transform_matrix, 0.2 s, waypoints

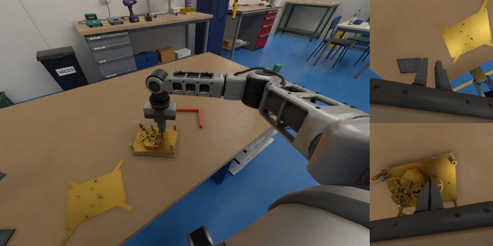R 501 -110 79, -1 6 -100, -46 -89 -5, 2. L 420 303 194, 0 0 -100, -63 -78 0, 15. Base. Head -25 45. Camera 113 -34 497, 64 -30 -71, -42 -91 0
right matrix: 0.888 -0.459 -0.006 0.501 -0.458 -0.887 0.061 -0.110 -0.033 -0.051 -0.998 0.079; gripper: 0.002
left matrix: 0.778 -0.629 0.001 0.420 -0.629 -0.778 0.004 0.303 -0.002 -0.004 -1.000 0.194; gripper: 0.015
base: 0.000 0.000 0.000
head: -0.431 0.786

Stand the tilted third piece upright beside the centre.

right matrix: 0.888 -0.460 -0.002 0.500 -0.459 -0.887 0.050 -0.109 -0.025 -0.044 -0.999 0.079; gripper: 0.000
left matrix: 0.779 -0.628 -0.001 0.420 -0.627 -0.779 -0.012 0.303 0.006 0.010 -1.000 0.194
head: -0.429 0.785
